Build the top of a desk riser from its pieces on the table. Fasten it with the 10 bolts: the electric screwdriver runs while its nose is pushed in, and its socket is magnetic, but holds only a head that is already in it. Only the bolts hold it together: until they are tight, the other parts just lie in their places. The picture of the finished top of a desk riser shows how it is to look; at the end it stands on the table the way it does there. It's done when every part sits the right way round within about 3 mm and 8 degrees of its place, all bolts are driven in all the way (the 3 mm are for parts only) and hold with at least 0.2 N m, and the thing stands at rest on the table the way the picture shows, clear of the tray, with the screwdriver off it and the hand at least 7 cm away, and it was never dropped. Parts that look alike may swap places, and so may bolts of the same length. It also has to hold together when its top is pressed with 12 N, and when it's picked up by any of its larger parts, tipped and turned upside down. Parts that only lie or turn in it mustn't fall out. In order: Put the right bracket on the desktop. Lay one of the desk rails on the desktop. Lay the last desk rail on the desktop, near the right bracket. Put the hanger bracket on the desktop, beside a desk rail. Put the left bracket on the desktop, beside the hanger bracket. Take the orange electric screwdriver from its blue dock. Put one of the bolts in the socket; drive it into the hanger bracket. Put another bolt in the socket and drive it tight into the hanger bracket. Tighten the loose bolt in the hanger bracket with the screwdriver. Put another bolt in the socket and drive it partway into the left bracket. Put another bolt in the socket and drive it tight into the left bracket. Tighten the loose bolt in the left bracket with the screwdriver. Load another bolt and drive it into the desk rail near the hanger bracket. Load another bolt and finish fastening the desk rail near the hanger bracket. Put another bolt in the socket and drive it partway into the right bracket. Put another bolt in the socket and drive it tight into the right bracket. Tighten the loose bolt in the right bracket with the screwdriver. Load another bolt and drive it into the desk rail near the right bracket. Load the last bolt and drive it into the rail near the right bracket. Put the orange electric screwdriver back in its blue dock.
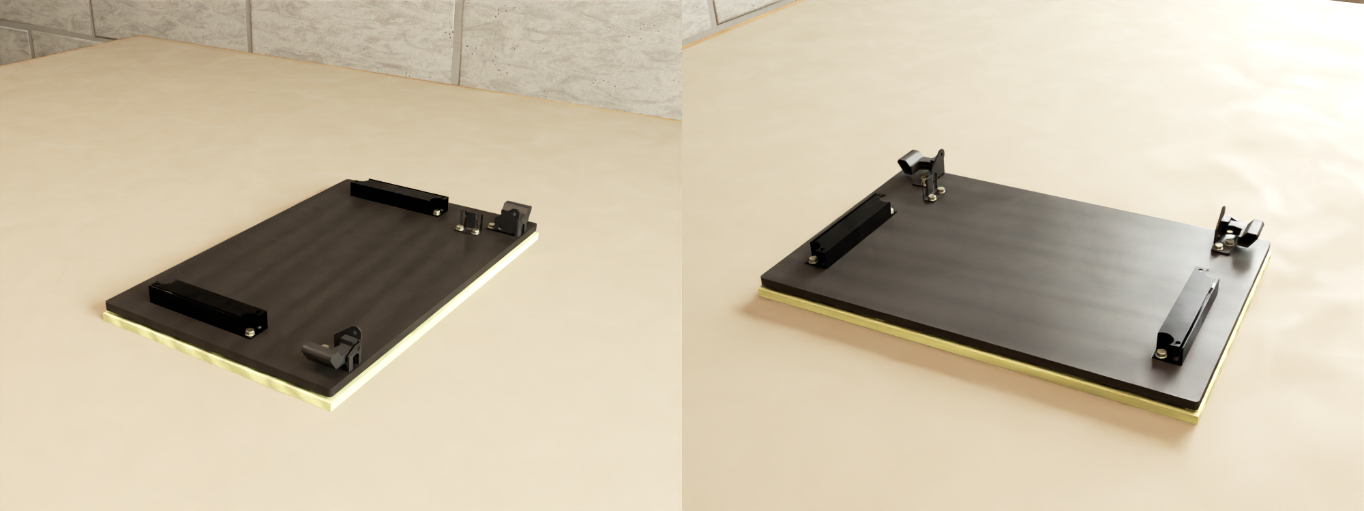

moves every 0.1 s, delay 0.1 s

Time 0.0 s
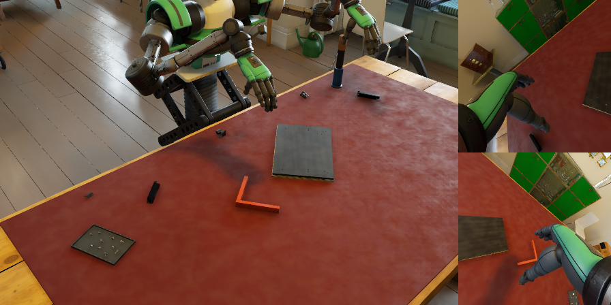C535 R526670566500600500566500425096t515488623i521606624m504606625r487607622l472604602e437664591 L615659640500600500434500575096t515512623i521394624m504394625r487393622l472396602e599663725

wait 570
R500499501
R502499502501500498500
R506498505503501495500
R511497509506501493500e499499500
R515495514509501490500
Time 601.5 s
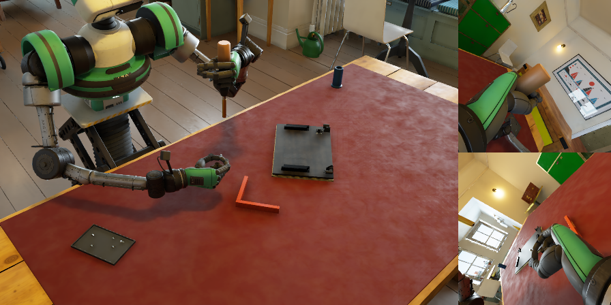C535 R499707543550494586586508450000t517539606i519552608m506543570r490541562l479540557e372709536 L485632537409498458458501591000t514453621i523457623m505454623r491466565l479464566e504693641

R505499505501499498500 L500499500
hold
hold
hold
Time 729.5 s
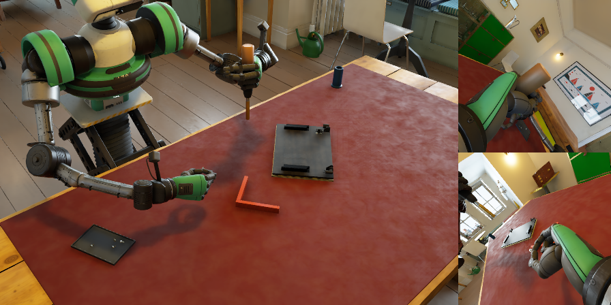C535 R488708527527527592596499472000t517539606i519552608m506544570r490541562l478539557e375699525 L501640549411496455454509589000t514452621i523457623m505454623r491466565l479464565e505690660

R536496519515508500500e521507514 L480476464505513500500
R530497516512507500500 L485481472504510500500
R524498513510506500500 L490487481503506500500
R517498510507504499500 L495493491
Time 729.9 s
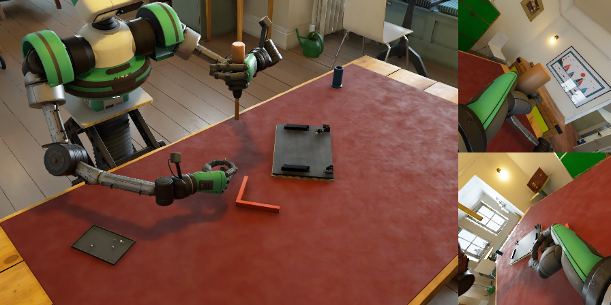C535 R503706535537507593593506463000t517539606i519552608m506544570r490541562l478539557e385702531 L493632535404498473473501596000t514452621i523457623m505454623r491466565l479464565e510682638

R512499507505503499500
R506499504t501502499 L499498501500500499500
hold
hold
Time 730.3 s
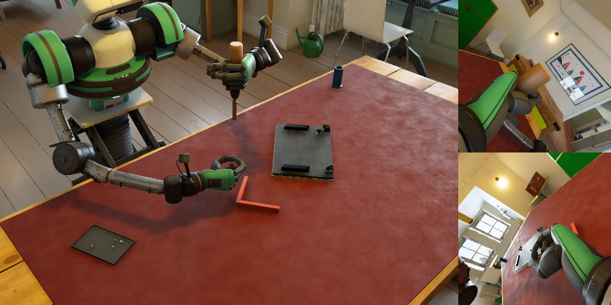C535 R509705538541499591591509460000t518539606i519552608m506544570r490541562l478539557e389703535 L492630533403498475475500597000t514452621i523457623m505454623r491466565l479464565e510681635

hold
hold
hold
L500498500500500498500
hold
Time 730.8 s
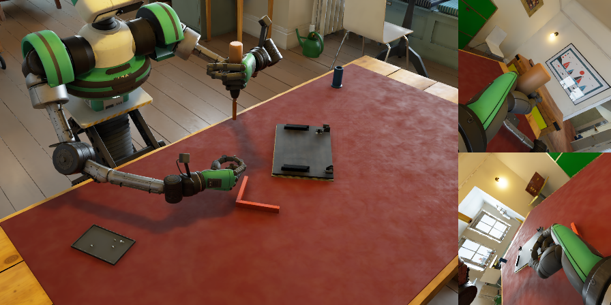C535 R509705538541499591591509459000t518539606i519552608m506544570r490541562l478539557e389703535 L492630533403498475475500597000t514452621i523457623m505454623r491466565l479464565e510681635

Rt500502499 L499499500
hold
hold
hold
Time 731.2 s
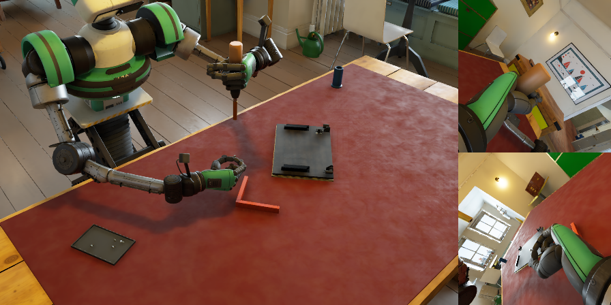C535 R509705538541499591591509459000t518539606i519552608m506544570r490541562l478539557e389703535 L492630533403499475475500597000t514452621i523457623m505454623r491466565l479464565e510680635

hold
hold
hold
Ri500498499
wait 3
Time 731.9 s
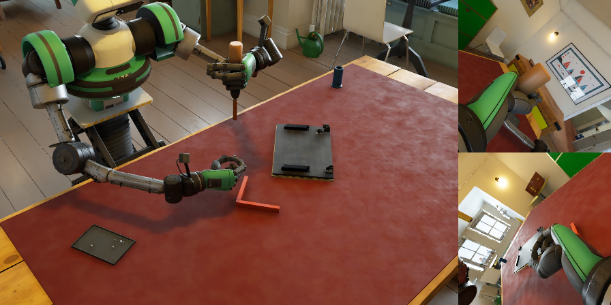C535 R509705538541499591591509459000t518539606i519551608m506544570r490541562l478539557e389703535 L492630533403499475475500597000t514452621i523457623m505454623r491466565l479464565e510680635

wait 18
L500500501
L500506503499502500500
L501514506498505500500
L501525508497508500500
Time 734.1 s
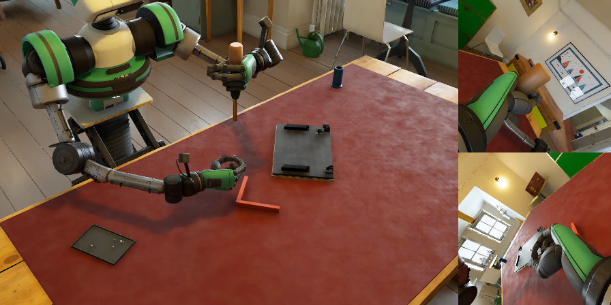C535 R509705538541499591591509459000t518539606i519551608m506544570r490541562l478539557e389703535 L492632533403498477477501597000t514452621i523457623m505454623r491466565l479464565e510681635

L501533510497511500500
L502539512496513500500
L502539512496513500500
L501536509497509500500e493509499
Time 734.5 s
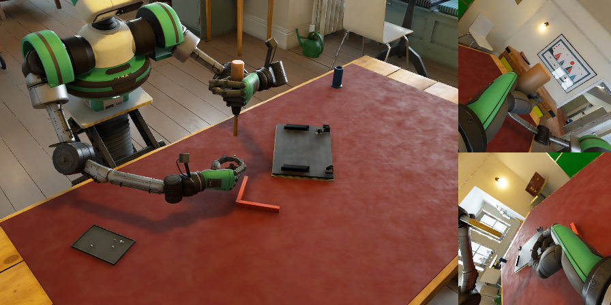C535 R509705538541499591591509459000t518539606i519551608m506544570r490541562l478539557e389703535 L493646538400496492492506599000t514452621i523457623m505454623r491466565l479464565e506688635

L500529505498506499500
L499521502
L499515500
L499507499
